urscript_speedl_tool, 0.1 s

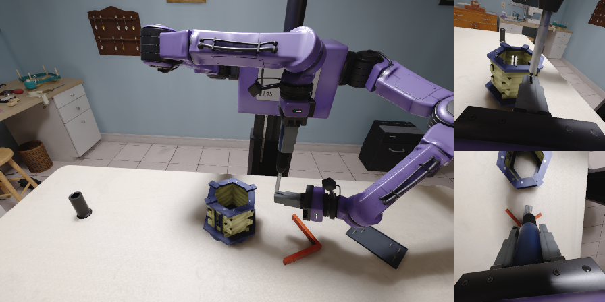R 152 283 461, 2 100 0, 8 0 100, 34. L 159 470 457, -90 18 39, 40 0 92, 2. Base. Camera 620, 1 56 83, 100 -1 0

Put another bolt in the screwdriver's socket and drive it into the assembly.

speedl(in_tool([0.001, 0.000, 0.033, 0.00, 0.00, 0.00]), a=5) # right
rq_move(188) # right
speedl(in_tool([0.000, 0.000, 0.000, 0.00, 0.00, 0.00]), a=5) # left
rq_move(246) # left
set_base([0.000, 0.000, 0.00])
